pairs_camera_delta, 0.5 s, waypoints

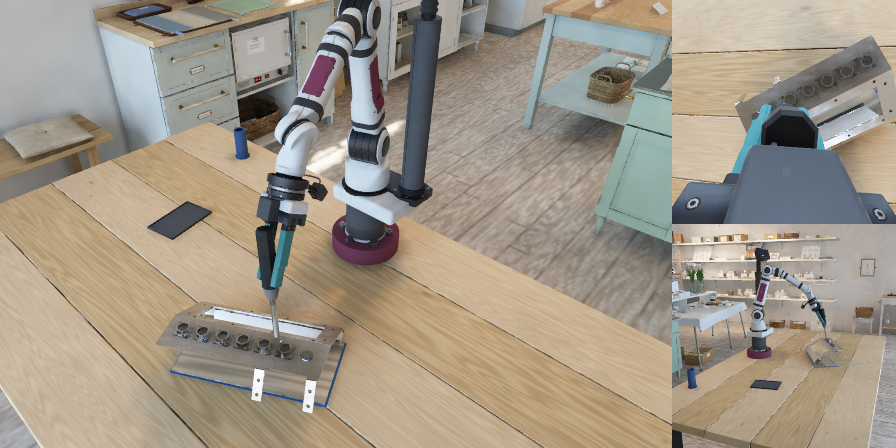R -112 88 900, -20 97 15, -69 -25 68, 28. Camera 850, 0 -81 -59

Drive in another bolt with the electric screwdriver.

position x=+2 y=-8 z=+11 rotation rx=-2.7 ry=+0.3 rz=-0.5 grip=-28
